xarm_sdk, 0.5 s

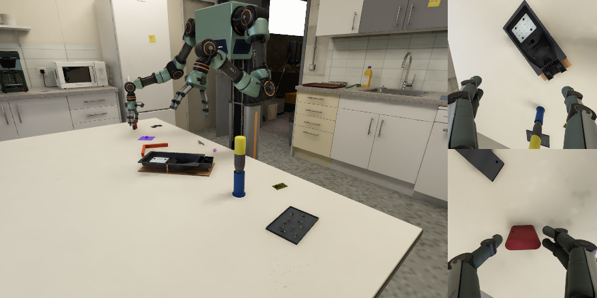R 396 -551 808, 0 0 -100, 65 76 0, 66, tips 0 -42 145, 12 41 147, -12 41 147. L 454 288 1031, 33 -1 -94, -94 0 -33, 126, tips 0 75 145, 12 -74 147, -12 -74 147. Base. Camera 954 1112 1221, -59 -73 -35, -78 63 0
right.set_servo_cartesian([396.0, -551.4, 807.8, 179.9, 0.1, 139.4])
right.set_gripper_position(442)
right.move_thumb(0.0, -41.8, 145.3)
right.move_index(11.5, 40.9, 146.8)
right.move_middle(-11.5, 40.9, 146.8)
left.set_servo_cartesian([454.1, 288.2, 1030.8, -160.5, -0.6, -90.3])
left.set_gripper_position(850)
left.move_thumb(0.0, 75.1, 145.5)
left.move_index(11.5, -74.1, 146.5)
left.move_middle(-11.5, -74.1, 146.5)
base.move(0.0, 0.0, 0.0)

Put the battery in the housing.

right.set_servo_cartesian([395.9, -551.2, 807.5, 179.9, 0.1, 139.4])
right.set_gripper_position(357)
right.move_thumb(0.0, -34.8, 145.3)
right.move_index(11.5, 34.0, 146.8)
right.move_middle(-11.5, 34.0, 146.8)
left.set_servo_cartesian([454.0, 288.2, 1030.9, -160.4, -0.6, -90.2])
base.move(0.0, 0.1, 0.0)
